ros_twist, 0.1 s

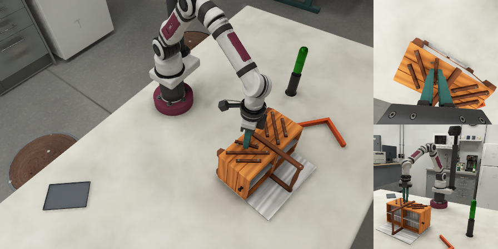R 418 -105 165, 0 0 -100, -32 95 0, 9. Camera 645 -603 921, -44 45 -78, 77 64 -6

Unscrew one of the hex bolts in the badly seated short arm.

twist: {linear: {x: -0.011, y: 0.012, z: 0.000}, angular: {x: 0.00, y: 0.00, z: -0.64}}
gripper: {position: 0.005}
